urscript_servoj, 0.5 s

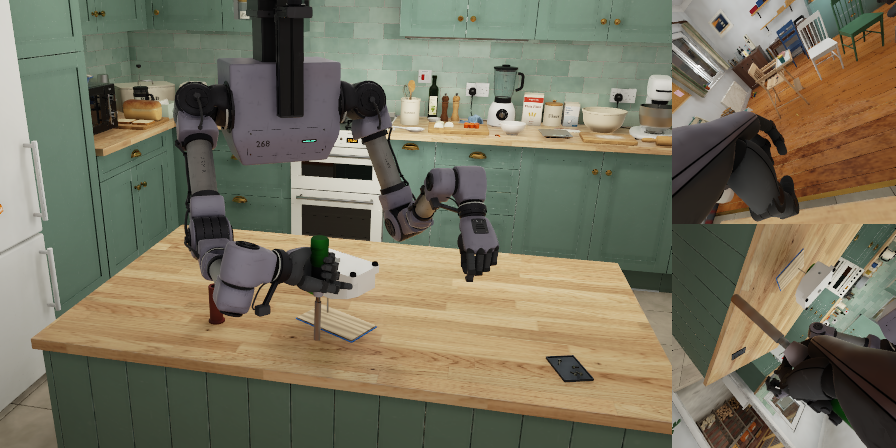R joints 38 3 58 -105 104 -9, 573 -21 375, 42 90 -14, -88 36 -32, 0, tips 33 78 94, 26 110 122, 5 36 69, -11 31 66, -25 27 67. L joints 12 15 120 23 -94 -3, 499 299 311, 0 0 -100, -97 26 0, 16, tips 15 -25 109, 23 -68 110, 5 -43 74, -11 -40 66, -27 -37 59. Torso joints 581. Base. Camera 1630 -447 901, -88 33 -33, 35 94 1
servoj([0.6592, 0.0446, 1.0119, -1.8263, 1.8194, -0.1540]) # right
rq_move(255) # right
set_thumb([0.033, 0.078, 0.094]) # right
set_index([0.026, 0.110, 0.122]) # right
set_middle([0.005, 0.036, 0.069]) # right
set_ring([-0.011, 0.031, 0.066]) # right
set_little([-0.025, 0.027, 0.067]) # right
servoj([0.2138, 0.2684, 2.1015, 0.3982, -1.6454, -0.0592]) # left
rq_move(213) # left
set_thumb([0.015, -0.025, 0.109]) # left
set_index([0.023, -0.068, 0.110]) # left
set_middle([0.005, -0.043, 0.074]) # left
set_ring([-0.011, -0.040, 0.066]) # left
set_little([-0.027, -0.037, 0.059]) # left
set_torso([0.581])
set_base([0.000, 0.000, 0.0000])

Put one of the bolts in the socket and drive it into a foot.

servoj([0.6620, 0.0445, 1.0120, -1.8301, 1.8214, -0.1490]) # right
set_index([0.026, 0.110, 0.121]) # right
set_middle([0.005, 0.043, 0.058]) # right
set_ring([-0.012, 0.040, 0.049]) # right
set_little([-0.027, 0.038, 0.045]) # right
servoj([0.2146, 0.2682, 2.1006, 0.3981, -1.6449, -0.0594]) # left
rq_move(212) # left
set_thumb([0.016, -0.025, 0.109]) # left
set_base([0.005, 0.001, -0.0025])
